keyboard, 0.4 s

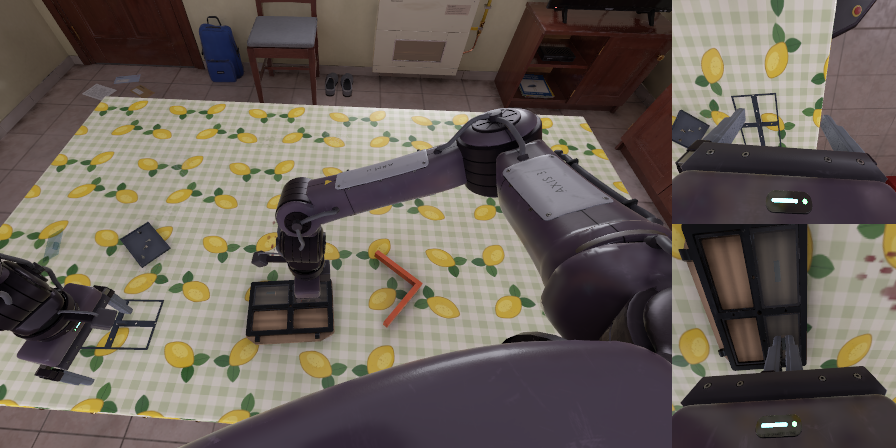R -56 679 290, -1 100 1, -6 -1 100, 5. L -399 577 151, 0 100 0, -17 0 -99, 110. Base. Head -20 55. Camera 707, 0 82 57, 100 0 0

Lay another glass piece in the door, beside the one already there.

R> z21
